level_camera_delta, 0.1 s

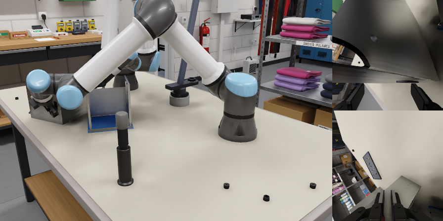R -377 420 1401, -76 64 -9, 63 70 -32, 13. L -505 430 1227, -26 58 77, 63 71 -32, 85. Camera 1275, 0 35 94, 100 0 0

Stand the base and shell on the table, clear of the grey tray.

R499500497500500500500 L501500503
